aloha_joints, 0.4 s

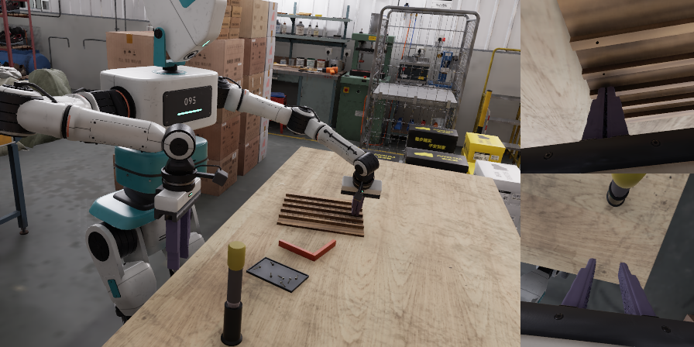R joints 120 64 -122 110 -80 81 22, 420 -331 177, 0 0 -100, 34 -94 0, 38. L joints 72 38 -86 55 60 -95 -48, 525 472 35, -20 47 -86, -92 -39 0, 2. Torso joints 351. Base. Camera 982 -924 678, -50 80 -35, 83 55 7
[1.249, 0.667, -1.506, 0.956, 1.040, -1.667, -0.841, 0.01, 2.086, 1.119, -2.136, 1.922, -1.397, 1.412, 0.378, 0.30, 0.351, 0.000, 0.000, 0.000]

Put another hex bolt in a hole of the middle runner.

[1.247, 0.665, -1.506, 0.958, 1.039, -1.666, -0.838, 0.00, 2.086, 1.119, -2.136, 1.922, -1.397, 1.412, 0.378, 0.30, 0.351, 0.000, 0.000, 0.000]
